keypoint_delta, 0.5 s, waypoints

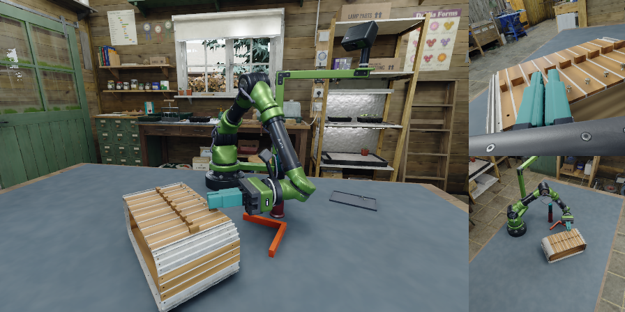R -47 218 433, -96 2 -28, -28 2 96, 6. Camera 366, 0 26 97, 100 0 0

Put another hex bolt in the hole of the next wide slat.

R500500497498500506501500495
